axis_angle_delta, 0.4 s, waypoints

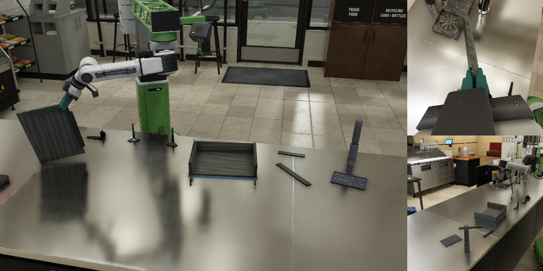R 565 -527 314, -20 -59 -78, -98 5 21, 11. Base. Camera 2275 -426 965, -85 28 -45, 32 95 -1

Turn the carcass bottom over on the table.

position: -0.9 -1.3 0.8; rotation: -0.09 -0.51 -0.85 24.8; gripper: 0.0
base: 0.0 0.0 0.0
